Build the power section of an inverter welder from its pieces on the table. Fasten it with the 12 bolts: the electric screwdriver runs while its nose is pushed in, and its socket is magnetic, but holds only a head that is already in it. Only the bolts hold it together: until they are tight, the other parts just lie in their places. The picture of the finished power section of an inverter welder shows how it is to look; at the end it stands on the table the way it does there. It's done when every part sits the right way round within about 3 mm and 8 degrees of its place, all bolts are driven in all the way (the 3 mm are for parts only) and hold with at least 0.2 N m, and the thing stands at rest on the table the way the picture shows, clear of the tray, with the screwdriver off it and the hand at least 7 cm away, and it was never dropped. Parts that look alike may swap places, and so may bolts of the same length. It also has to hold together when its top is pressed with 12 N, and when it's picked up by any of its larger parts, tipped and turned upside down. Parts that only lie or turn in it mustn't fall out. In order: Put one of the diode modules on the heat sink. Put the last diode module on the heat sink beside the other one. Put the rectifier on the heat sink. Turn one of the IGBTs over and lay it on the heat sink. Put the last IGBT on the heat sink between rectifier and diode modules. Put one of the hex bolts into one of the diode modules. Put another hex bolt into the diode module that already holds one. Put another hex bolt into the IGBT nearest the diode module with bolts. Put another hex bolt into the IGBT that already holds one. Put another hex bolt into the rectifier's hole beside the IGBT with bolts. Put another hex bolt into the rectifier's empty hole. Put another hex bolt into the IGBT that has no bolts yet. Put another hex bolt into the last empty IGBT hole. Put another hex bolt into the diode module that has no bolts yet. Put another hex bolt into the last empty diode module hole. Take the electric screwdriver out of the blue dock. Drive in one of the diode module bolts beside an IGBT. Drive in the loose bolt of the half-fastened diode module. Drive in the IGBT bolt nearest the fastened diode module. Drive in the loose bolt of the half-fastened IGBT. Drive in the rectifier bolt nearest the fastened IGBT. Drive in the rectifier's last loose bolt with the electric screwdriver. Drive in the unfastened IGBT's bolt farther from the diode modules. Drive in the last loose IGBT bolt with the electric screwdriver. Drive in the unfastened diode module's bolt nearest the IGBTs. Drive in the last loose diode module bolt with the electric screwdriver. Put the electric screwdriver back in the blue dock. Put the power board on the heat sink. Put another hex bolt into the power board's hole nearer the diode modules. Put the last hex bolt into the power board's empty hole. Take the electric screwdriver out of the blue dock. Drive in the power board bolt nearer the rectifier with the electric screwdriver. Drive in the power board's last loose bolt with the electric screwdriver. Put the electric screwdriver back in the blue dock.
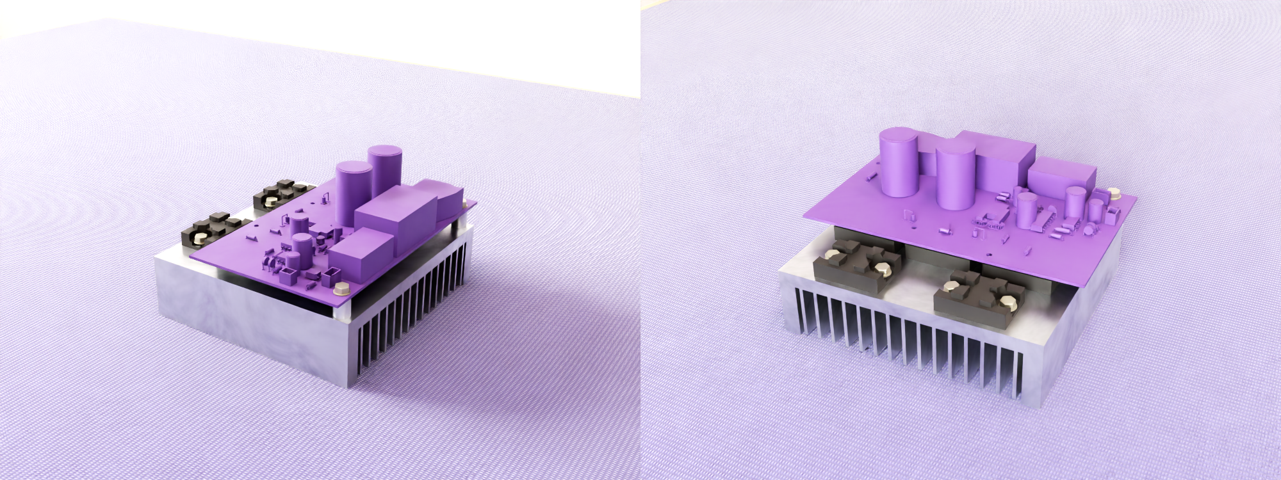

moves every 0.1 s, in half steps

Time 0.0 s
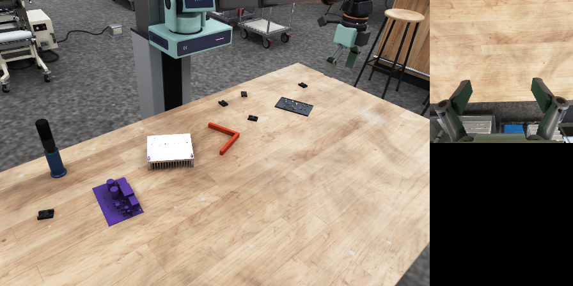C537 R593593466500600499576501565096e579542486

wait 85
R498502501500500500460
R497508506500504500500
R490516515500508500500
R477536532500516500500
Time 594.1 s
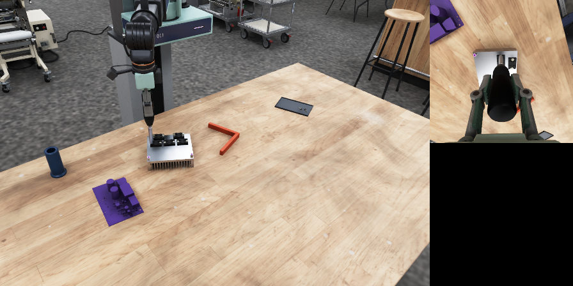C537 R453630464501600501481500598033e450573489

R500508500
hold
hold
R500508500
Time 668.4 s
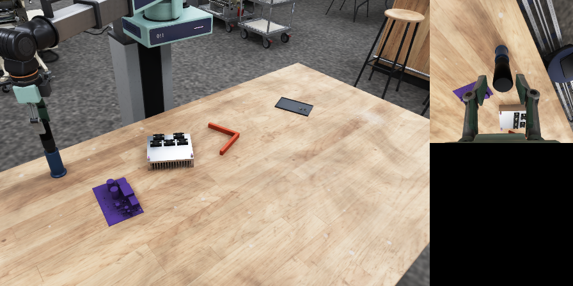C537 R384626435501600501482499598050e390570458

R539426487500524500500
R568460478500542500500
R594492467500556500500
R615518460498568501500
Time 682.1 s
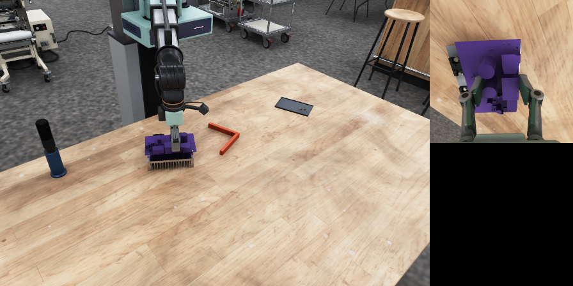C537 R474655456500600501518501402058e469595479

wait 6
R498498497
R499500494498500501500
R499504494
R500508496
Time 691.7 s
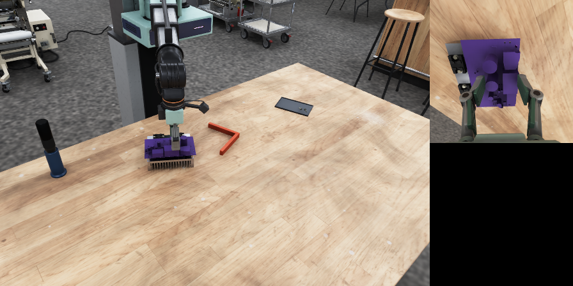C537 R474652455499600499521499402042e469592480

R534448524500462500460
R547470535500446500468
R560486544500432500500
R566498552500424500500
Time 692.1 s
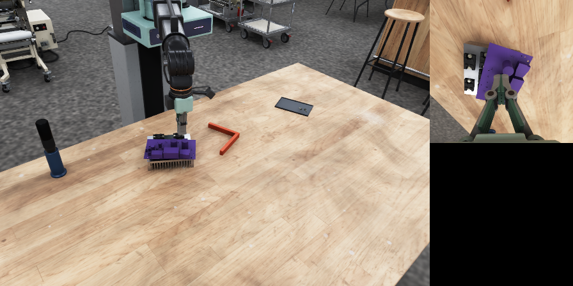C537 R480646460499600499545499411000e475587485

R570504555500420500500
R571506556500420500500
R572504558500418500500
R572504558502418499500
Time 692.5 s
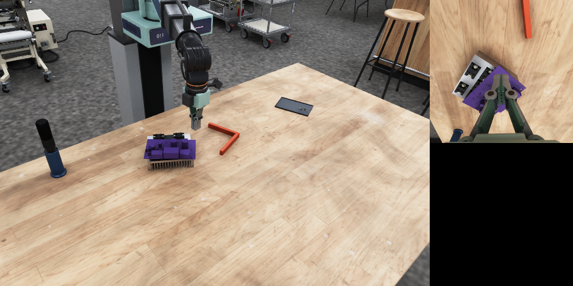C537 R491646469499600499578500438000e484587493

R574504557502418499500
R574504554502420499500
R577506555500420500500
R577506555500418500500
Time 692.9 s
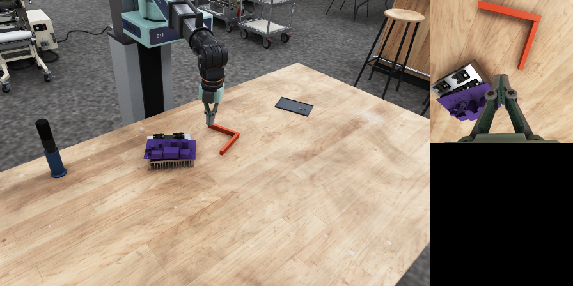C537 R503647478500600499598500478000e493588501

R576508553500418500500
R573508553500418500500
R571506552500420500500
R570504555500420500500
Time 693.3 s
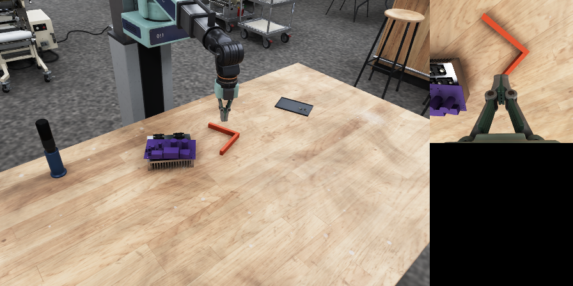C537 R515648486499600499597501523000e503588508

R571502556502418499500
R571504556502418499500
R571506556502418499500
R573506555500418500500
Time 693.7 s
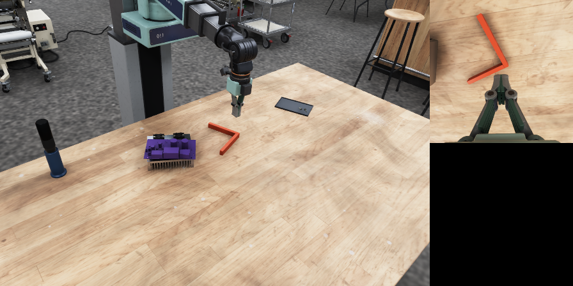C537 R526649495499600499578501562000e512589516

R574504557500418500500
R574502554500420500500
R576500553500420500500
R576500553502420499500
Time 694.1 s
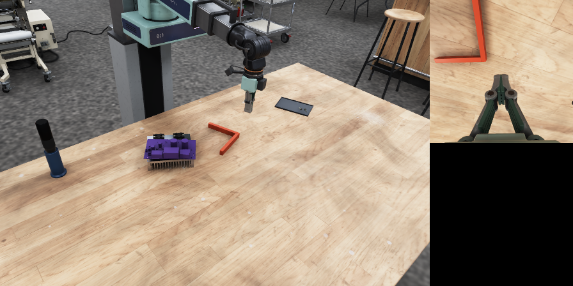C537 R537649504499600499544501590000e522589523

R574500554502418499500
R573502555502418499500
R574504554500418500500
R575506556499418498500
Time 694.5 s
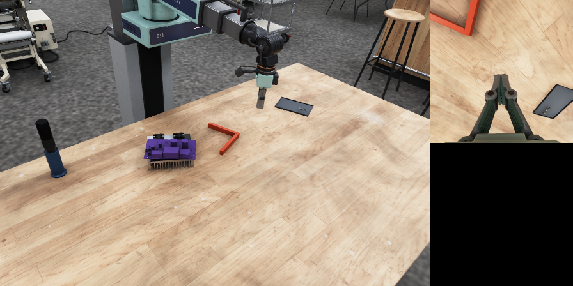C537 R549649512499600499500501600000e532589530

R577508555499420498500
R577508555500420500500
R576508553500420500500
R575506556502418499500
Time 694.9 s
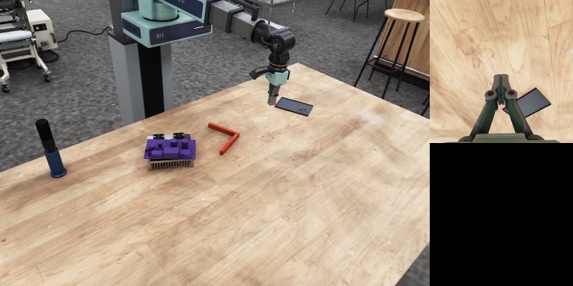C537 R561651521500600499457501590000e543591537

R572506558502418499500
R569506557502418499500
R569504553500418500500
R569504553500418500500
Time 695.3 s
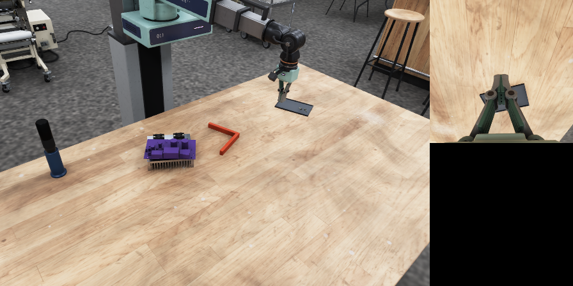C537 R571651529500600499426501567000e552591544

R570506555500418500500
R573506555502420499500
R574504557502420499500
R574504554502420499500
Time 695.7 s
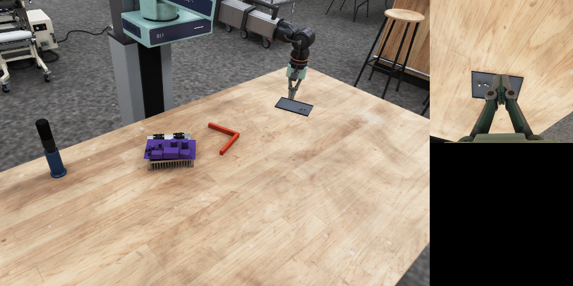C537 R584652538500600499403500523000e563592551

R572506551500420500500
R565518546500428500500
R555534540499438498500
R540552530501454497500
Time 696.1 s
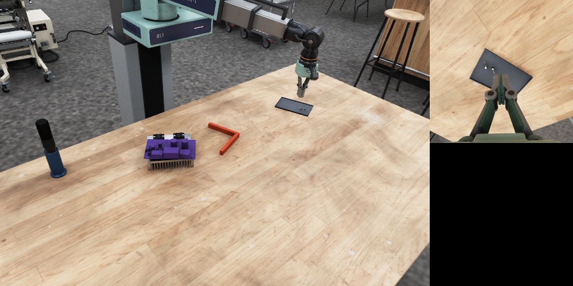C537 R594655546500600499402500483000e573594557

R527566519502470499500
R516566512502482499500
R508556507500492500500
R505536504
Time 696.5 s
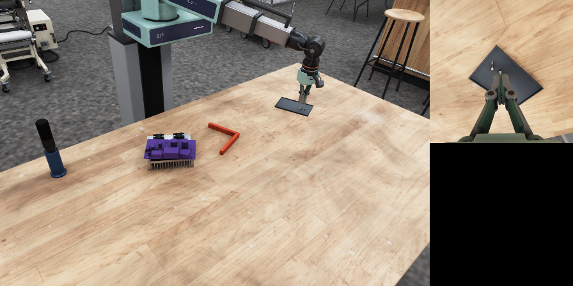C537 R598663548500600500405500470000e576603559

R501520502
hold
hold
hold
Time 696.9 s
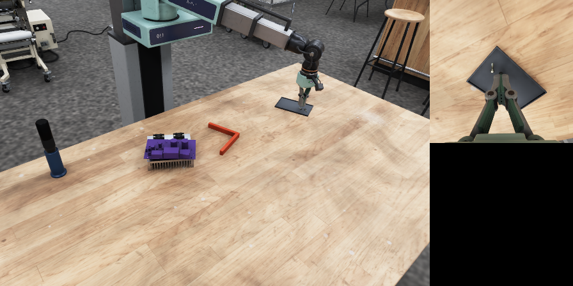C537 R598667549500600499405500469000e576605560

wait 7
R501502502
R501504502
R501508502
R501510502
R500512500
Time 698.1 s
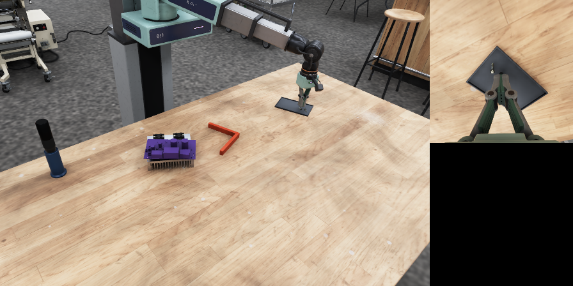C537 R598668549500600499405500469000e576606560

R500512500
R500514500
R500514500
R500512500
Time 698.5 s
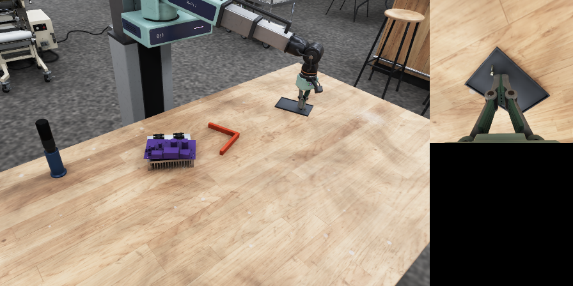C537 R598670549500600499405500469000e576608560

R500512500
R500500500
hold
hold
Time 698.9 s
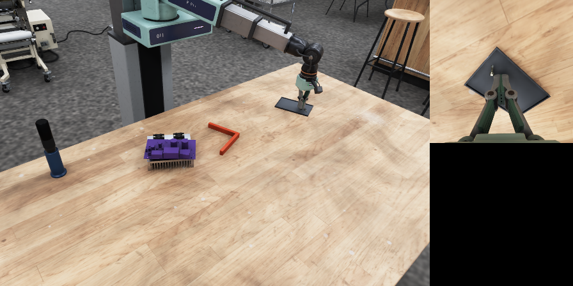C537 R598670549500600499405500469000e576608560

hold
hold
hold
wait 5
R499502503
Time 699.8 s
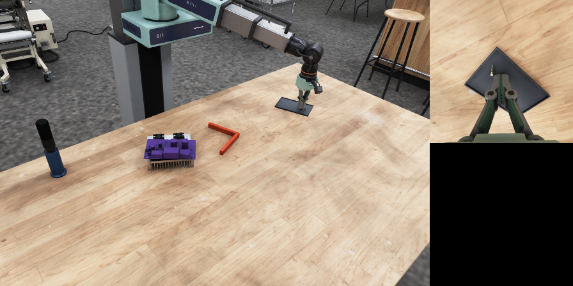C537 R598670549500600499405500469000e576608560

R498502505
R497502511
R496504514
R496504514
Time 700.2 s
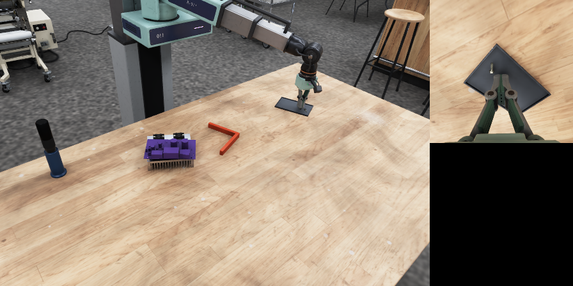C537 R598670550500600499405500469000e576608561

R496502514
R496502514
R496502514
R496502514
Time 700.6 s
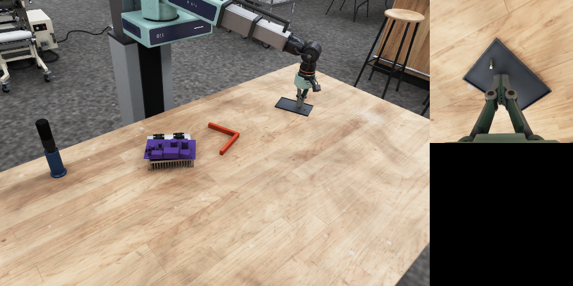C537 R597670552500600499405500469000e575608563

R496502514
R496502514
R496502514
hold
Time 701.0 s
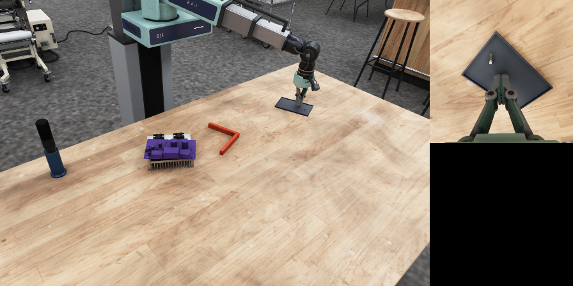C537 R596670554500600499405500469000e574608564

hold
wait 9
R500498500
R500492500500500500514
R499482494499500498508
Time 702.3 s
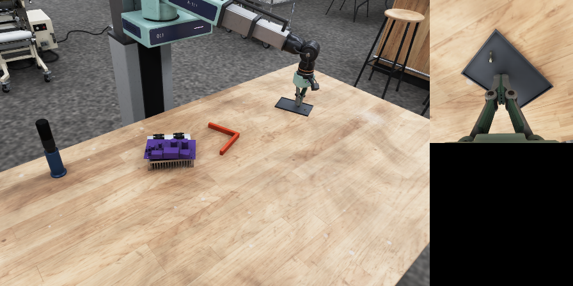C537 R596670555500600499405500469000e574608565

R501472486496500498500
R503474477495500498500
R504486479495500498500
R505500484
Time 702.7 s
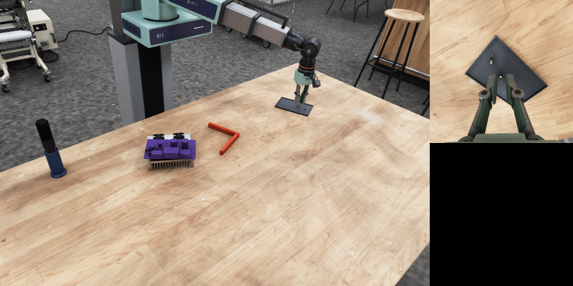C537 R597666553501600498405501469014e574604564

R503512489
R502514495
hold
hold
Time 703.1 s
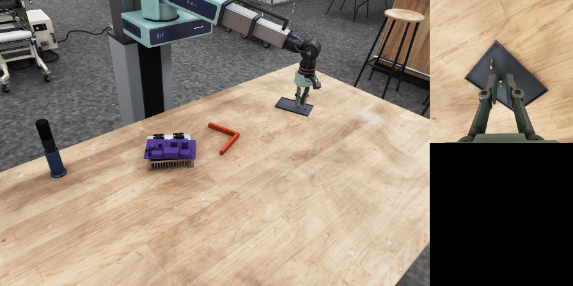C537 R597668551502600496405500469014e574606563

hold
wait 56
R501502502
R504502502
R504506502
